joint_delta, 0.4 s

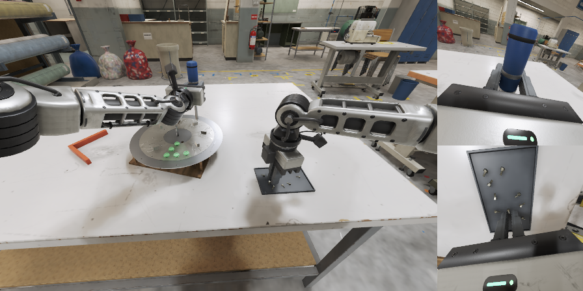R joints 89 45 -96 102 -92 84 139, 446 -186 15, 0 0 -100, -99 -15 0, 9. L joints 96 13 -118 65 -13 -37 -53, 743 31 186, 96 -27 0, -27 -96 1, 34. Torso joints 267. Base. Head -4 38. Camera 126 -6 393, 78 -6 -62, -7 -100 0

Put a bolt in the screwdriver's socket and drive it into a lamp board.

R499500499499499499500501 L499494499490508505496466
